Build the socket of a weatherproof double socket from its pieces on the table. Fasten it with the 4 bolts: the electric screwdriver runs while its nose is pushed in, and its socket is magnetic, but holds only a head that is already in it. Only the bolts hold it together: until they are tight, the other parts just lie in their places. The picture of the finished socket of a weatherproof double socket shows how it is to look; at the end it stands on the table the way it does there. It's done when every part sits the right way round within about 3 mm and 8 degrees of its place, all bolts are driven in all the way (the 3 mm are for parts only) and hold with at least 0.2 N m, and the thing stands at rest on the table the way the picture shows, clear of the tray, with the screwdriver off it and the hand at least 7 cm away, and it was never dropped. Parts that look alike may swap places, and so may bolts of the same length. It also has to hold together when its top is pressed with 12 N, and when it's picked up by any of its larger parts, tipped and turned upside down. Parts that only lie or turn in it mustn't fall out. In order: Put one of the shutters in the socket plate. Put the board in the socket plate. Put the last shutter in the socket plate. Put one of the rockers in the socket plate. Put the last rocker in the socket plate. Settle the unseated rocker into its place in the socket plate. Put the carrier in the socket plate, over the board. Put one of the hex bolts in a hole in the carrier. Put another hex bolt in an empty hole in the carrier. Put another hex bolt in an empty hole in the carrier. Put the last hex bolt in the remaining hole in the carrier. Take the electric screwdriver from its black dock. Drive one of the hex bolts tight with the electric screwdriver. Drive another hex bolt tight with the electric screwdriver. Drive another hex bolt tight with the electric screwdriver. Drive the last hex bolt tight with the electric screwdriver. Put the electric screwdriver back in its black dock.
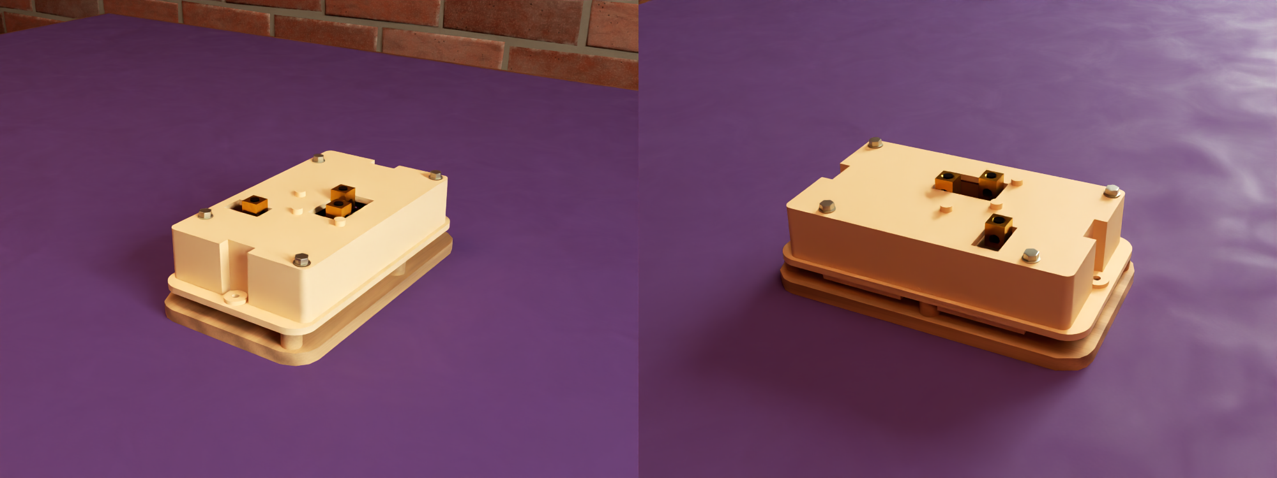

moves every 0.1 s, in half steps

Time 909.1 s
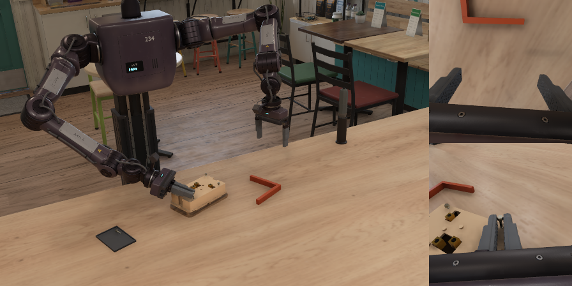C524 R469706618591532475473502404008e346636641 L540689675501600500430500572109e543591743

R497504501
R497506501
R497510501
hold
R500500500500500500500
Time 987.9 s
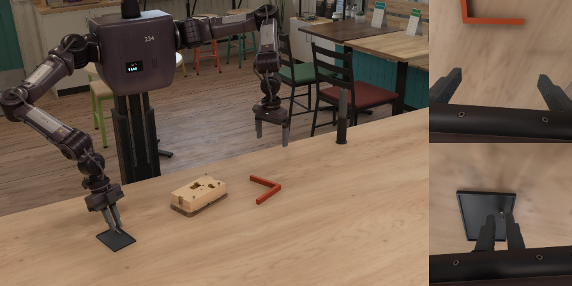C524 R408719593527594478564500577014e329629646 L540689675501600500430500572109e543591743

R499506502
R497504501
R496504500
R495502497
R495500497
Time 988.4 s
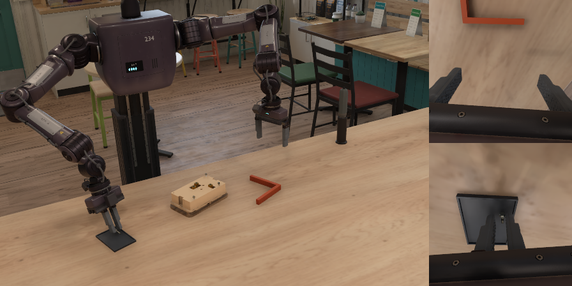C524 R408721592526594478564500577014e330630646 L540689675501600500430500572109e543591743

R496498495
R496498495
R496498498
R495498497
R495496497
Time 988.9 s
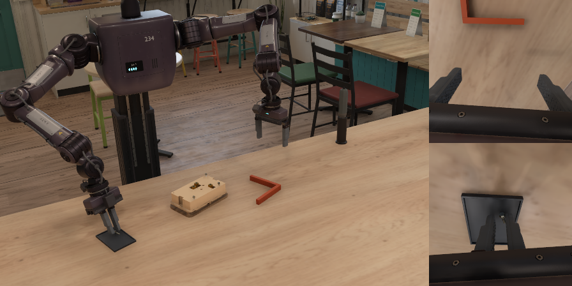C524 R407721591526594478564500577014e330630646 L540689675501600500430500572109e543591743

R497490501
R499484502
R501480503e501488494
R501482503
hold
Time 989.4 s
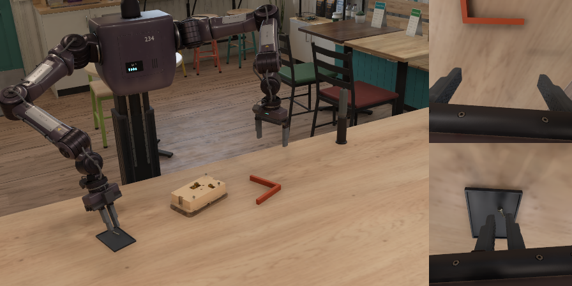C524 R407717591526594478564501577014e329627646 L540689675501600500430500572109e543591743

hold
R499498502
hold
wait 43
R501500503500494500500
R501502503501490498500
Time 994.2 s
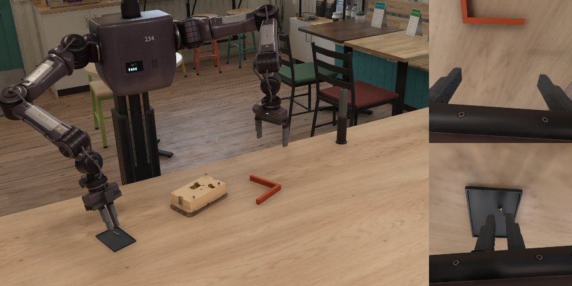C524 R407717591526594478562501578014e329627645 L540689675501600500430500572109e543591743

R499502502501488498500
R499502502500486500500
R499502502500484500500
R501504503500486500500
R501504503500486500500
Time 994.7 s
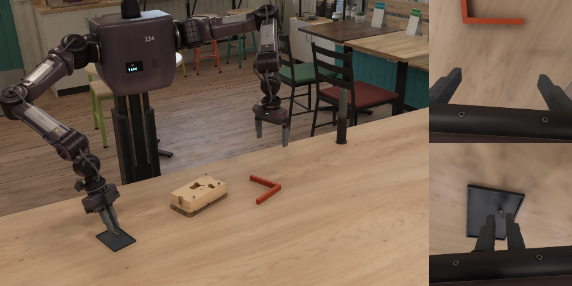C524 R407718591529594483552500586014e330627645 L540689675501600500430500572109e543591743

R501502503500486500500
R499502502500488500500
R499504502500490500500
R499506502500494500500
R499508502500496500500
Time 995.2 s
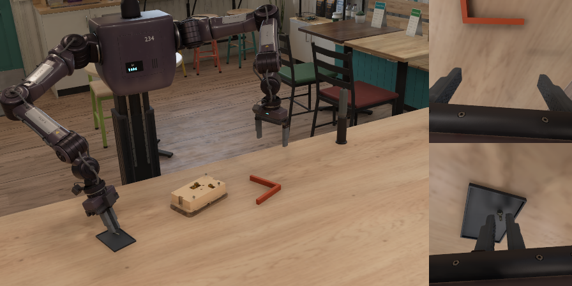C524 R407720591531594486543500590014e331627645 L540689675501600500430500572109e543591743

R499510502
R499508502
R499504502
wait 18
R499498502500500500497
hold
hold
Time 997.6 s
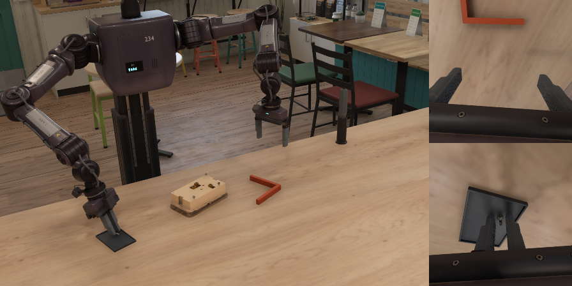C524 R407722591531594486542500591014e331628645 L540689675501600500430500572109e543591743

hold
hold
R499498502500500500497
hold
hold
hold
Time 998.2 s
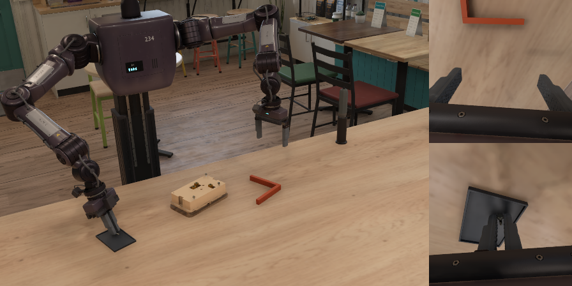C524 R407722591531594486542499591009e331628644 L540689675501600500430500572109e543591743

R499500502498500499497
R499500502498500499507
hold
hold
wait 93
R499490502500500500490
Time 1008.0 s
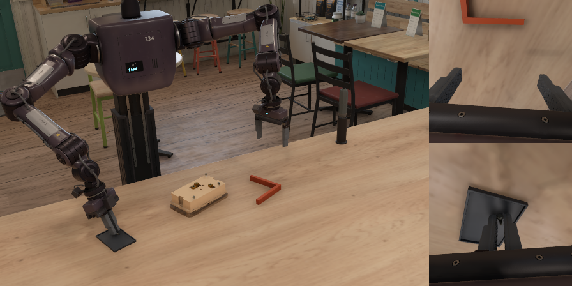C524 R407722591531594486542500591009e331628645 L540689675501600500430500572109e543591743

R499472502
R502446501498496499500
R506424506496488498500
R513424514492472498500
R521442520486452497500
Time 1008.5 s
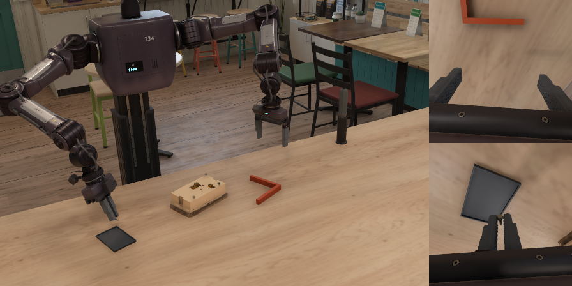C524 R409707592533593486532503595008e327623645 L540688675501600500430500572109e543591743

R527466526480440494500
R529480527476438494500
R527488526476438494500e495490502
R529490527474438493500
R531492528470440493500
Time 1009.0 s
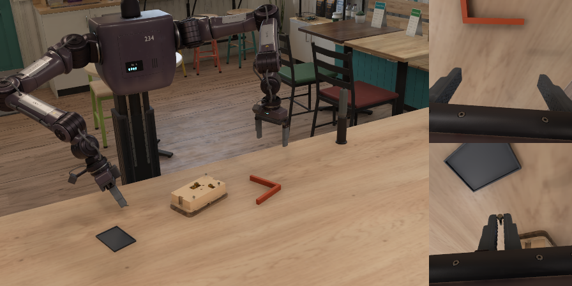C524 R416701599546588489475524594008e324620646 L540688675501600500430500572109e543591743

R529494527470440493500
R527494526468442492500
R529494527466442491500
R530496529465442493500
R529496527464444492500
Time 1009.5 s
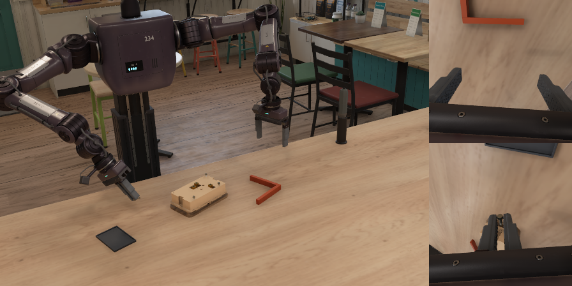C524 R425700606557582492434552555008e323620648 L540689675501600500430500572109e543591743

R530494525462446491500
R527494526460446490500
R526494528458448489500e501498498
R526494528457450491500
R527494526456450490500
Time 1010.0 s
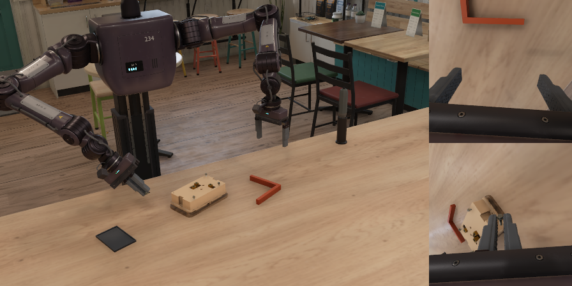C524 R433699613568573493427568494008e322620648 L540689675501600500430500572109e543591743

R527494526454450489500
R527494526454452489500
R526494528452454488500
R528494528450456487500
R529494527449458489500
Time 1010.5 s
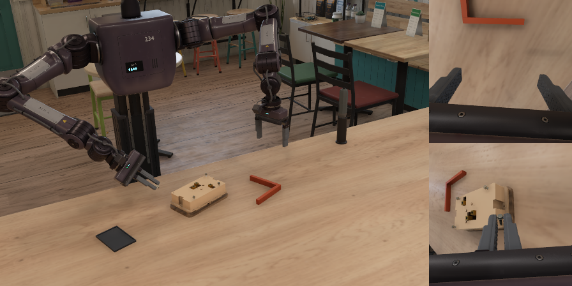C524 R441697620578562495450558435008e322621648 L540689675501600500430500572109e543591743

R529494527448458488500
R529494527448458488500
R526496528448462488500
R525498525446464487500e515506492
R522508523452470488500
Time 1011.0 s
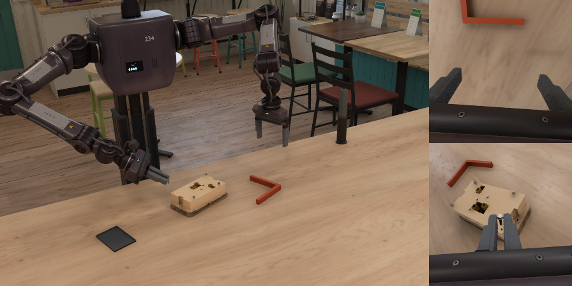C524 R449697627586551498486519403008e325624647 L540688675501600500430500572109e543591743

R516520517462478491500
R509528514476486494500
R504526505490494497500
R499520502
hold
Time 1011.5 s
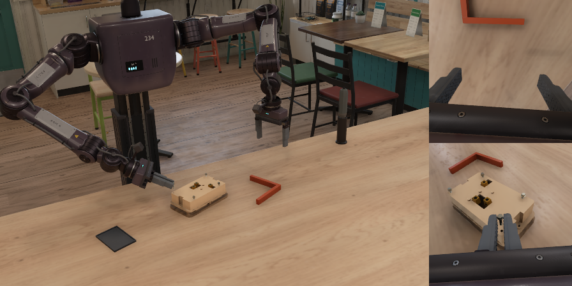C524 R451703630588547498498500400008e328628646 L540689675501600500430500572109e543591743

hold
hold
hold
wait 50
R497502501
R497508501
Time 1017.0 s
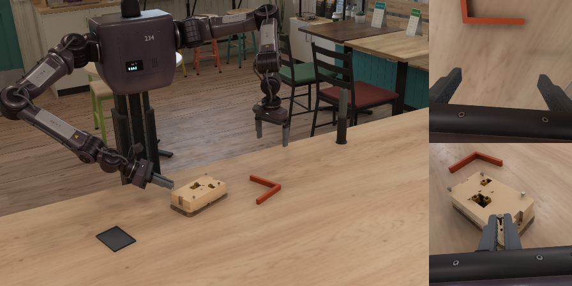C524 R451703630588547498498500400008e328628646 L540689675501600500430500572109e543591743

R496512503
R496512503497500501500
R499508502
R499502502500500500500
hold
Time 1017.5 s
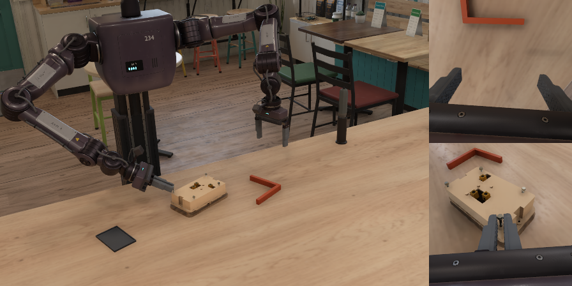C524 R451706630588547498498499400008e329629646 L540689675501600500430500572109e543591743

hold
hold
hold
hold
hold
hold
hold
hold
hold
R499500502
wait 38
R497502501
R497504501
R499504502
R499506502
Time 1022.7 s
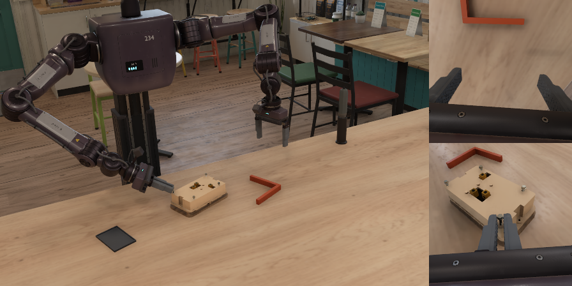C524 R451707630588547498498499400008e329629647 L540689675501600500430500572109e543591743

R499506502
R497506501
R497506501
R497508501
R497510501
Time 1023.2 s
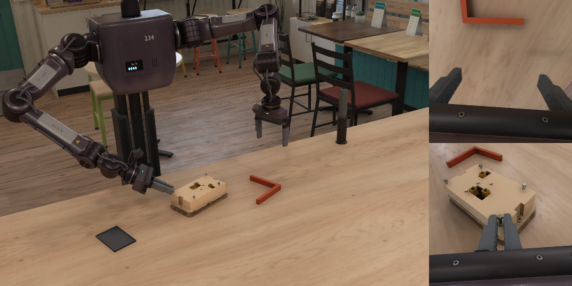C524 R451708630589546498498499400008e330630647 L540688675501600500430501572109e543591743

R497508501
R500500500500500500500
hold
hold
hold
hold
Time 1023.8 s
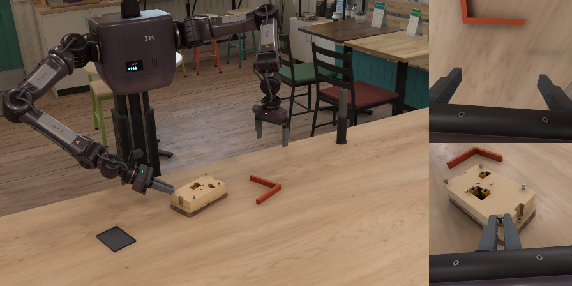C524 R451708630589546498498499400008e330630647 L540689675501600500430500572109e543591743

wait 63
R499498502
R499496502500500500515
R499496502500500500507
hold
hold
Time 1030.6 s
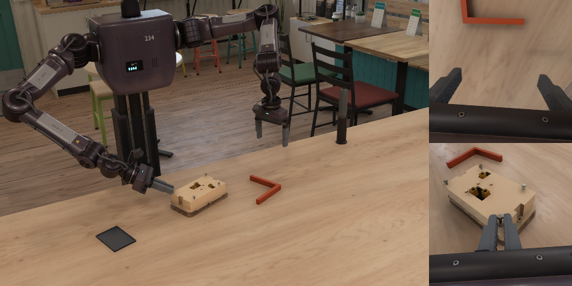C524 R451708630589546498498499400013e330630647 L540689675501600500430500572109e543591743

hold
hold
hold
R490490502
R479478500
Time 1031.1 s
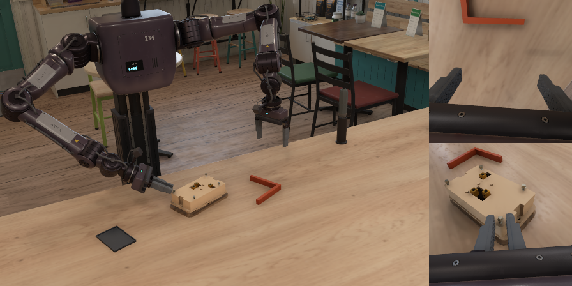C524 R450706630589546498498499400015e329630647 L540689675501600500430500571109e543591743

R477464501
R480454503
R485458503
R490468502
R496480500
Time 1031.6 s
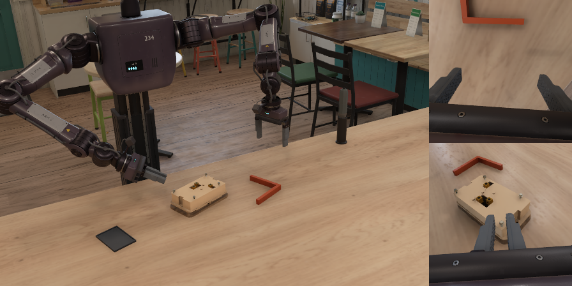C524 R446697630589546498498499400015e322623649 L540688675501600500430500571109e543591743

hold
hold
hold
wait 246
L499498502500502500460
R499498502 L500502500500506500460
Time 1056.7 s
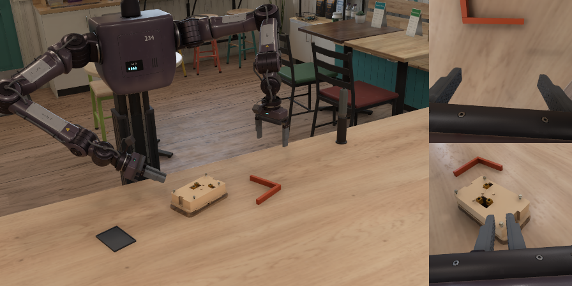C524 R446696630589546498498499400015e322623649 L540689675501600500431500572109e543591743

L500506496500512500460
R499496502 L502510492500518500500
L504512488500524500500
R497496501 L505516487500530500460
R497494501 L505516487500532500467
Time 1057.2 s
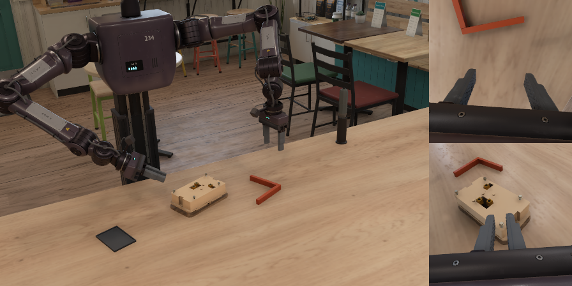C524 R446696630589546498498499400015e322623649 L541692672501600500449500586069e543591739

L505516487499532502500e498516478
R499496502 L503516486499532502500
R499496502 L505516487500530500500
L505514487500528500500
L503512490500522500500
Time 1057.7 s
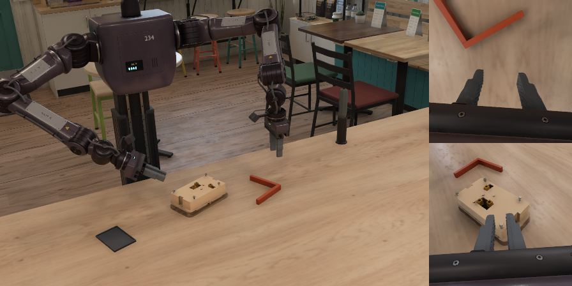C524 R446695630589546498498499400015e321622649 L543697668500600501475499597048e542593734

R499496502 L502508492498518499500
R499496502 L503504495498512499500
L501504498500508500500
hold
hold
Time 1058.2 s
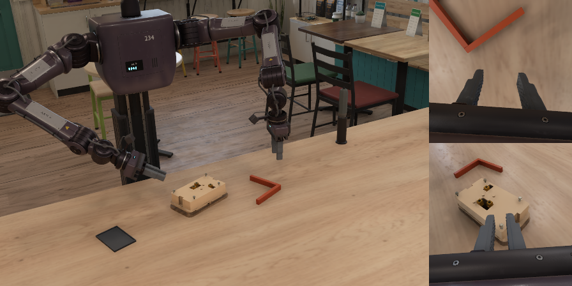C524 R446695630589546498498499400015e321622649 L543699666500600500483500599048e542594732

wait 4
R499496502 L499494502
R499486502e505486496 L499486502e498488495
R497474501e505474496 L499474502e498476495
R499462502e504464497 L499462502e499464493
R499454502e504456497 L498454504e499456493
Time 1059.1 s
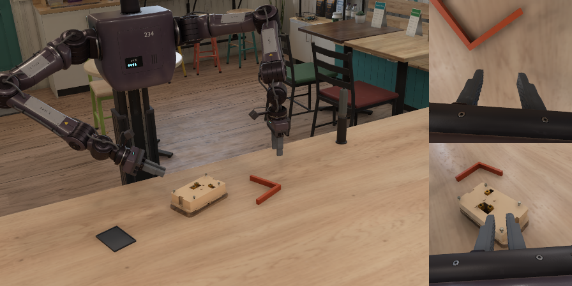C524 R446689630589546498498499400015e321617649 L543693666500600500483500599048e542588732

R499446502e505448498 L497446501e499446493
R499440502e505440498 L497438501e499440493
R499434502e504434500 L499432502e499436493
R497430501e505430503 L499430502e499432493
R499428502e507430504 L499430502e500430491
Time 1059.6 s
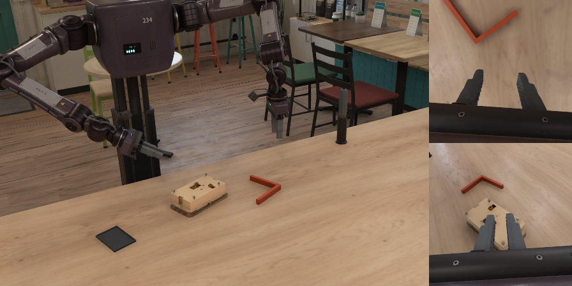C524 R445672630589546498498499400015e321600648 L543676666500600500483500599048e541571732

R499430502e509430505 L499432502e503432490
R499436502e510434507 L498436504e506436489
R499442502e511440508 L498442504e507442490
R499450502e510446510 L499448502e508448489
R499460502e510456510 L499458502e508458489
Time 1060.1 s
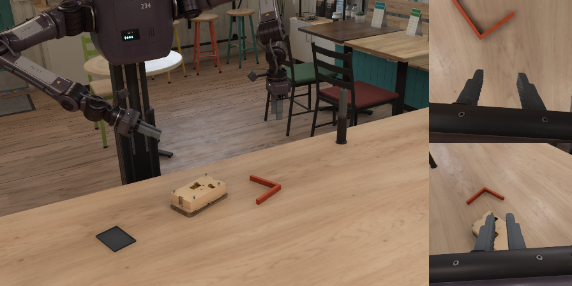C524 R446655630589546498498499400015e320584648 L543659666500600500483500599048e540555733

R499472502e510468510 L499470502e510470490
R499482502e510480510 L499482502e510482490
Re509490509 L499492502
Le505498491
Re507500504
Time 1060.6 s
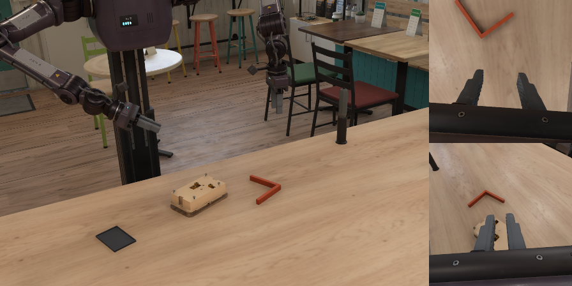C524 R446651630589546498498499400015e322578648 L543655666500600500483500599048e541550732

hold
hold
hold
hold
B499506503
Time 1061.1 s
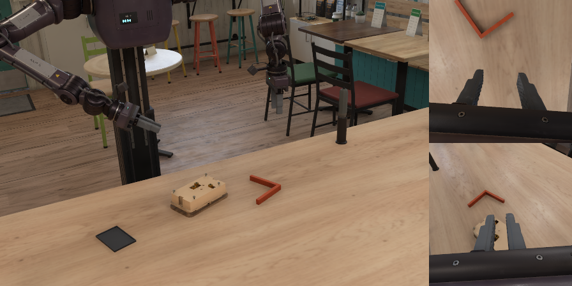C524 R446651630589546498498499400015e321579649 L543655666500600500483500599048e542550732

B498517509
B497530515
B496541520
B495548524
B494550526
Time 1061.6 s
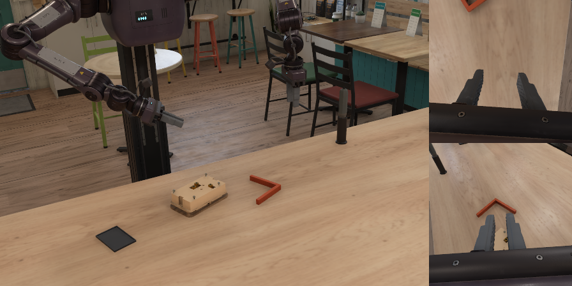C524 R468651641589546504504499400015e343579653 L563655683500600500477500597048e557550749

B495547524
B496540520
B497530515
B498517509
B499508504
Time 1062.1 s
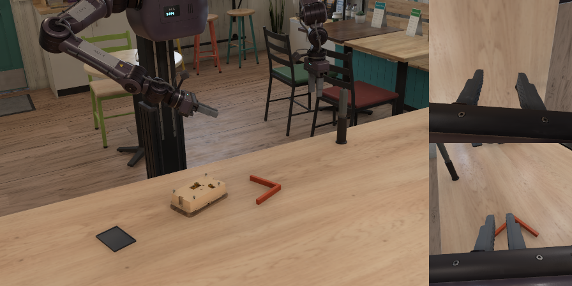C524 R492651656588546509511499401015e365579659 L584655705500600500471500596048e573550769

B500510505
B501523511
B501536518
B501545523
B501550525
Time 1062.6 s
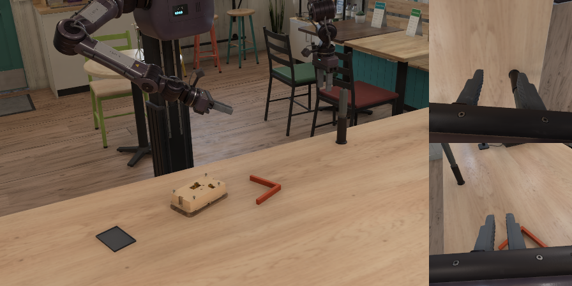C524 R508651665588546514516499401015e384579662 L598655718500600501466500594048e585550784

B501550525
B501545522
B501536517
B500524512
B500510506
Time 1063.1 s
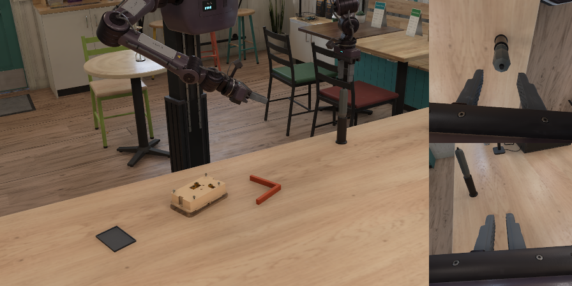C524 R536651683586546521524499403015e410579670 L621655743500600500459500591048e602550806

hold
hold
hold
hold
hold
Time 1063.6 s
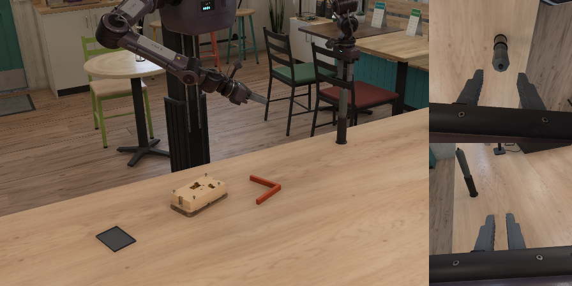C524 R535651682586546521524499403015e411579670 L620655742500600500459500591048e602550806

hold
hold
hold
hold
hold
